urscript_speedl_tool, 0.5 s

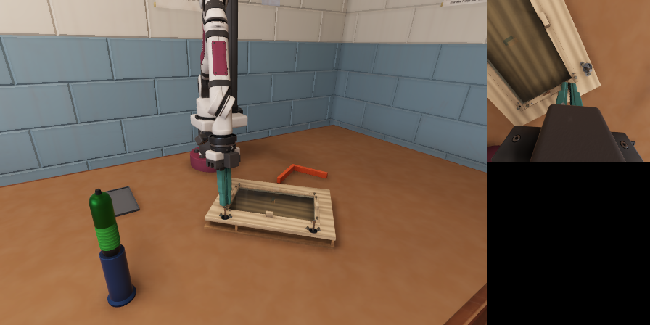R -42 376 605, 3 99 -12, -72 -6 -69, 5. Camera 426, 1 40 91, 100 -2 0

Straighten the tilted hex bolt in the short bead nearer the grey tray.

speedl(in_tool([-0.002, -0.001, -0.003, 0.00, 0.00, 0.00]), a=5)
rq_move(255)
